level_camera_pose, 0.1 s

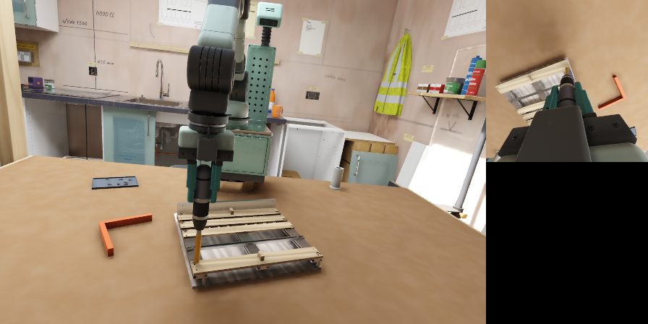R -54 211 493, -1 100 0, -98 -1 -18, 31. Camera 1160, 3 27 96, 99 -11 0
R486553373499600500402499482031

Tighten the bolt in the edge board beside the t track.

R486553372500600499402499482000
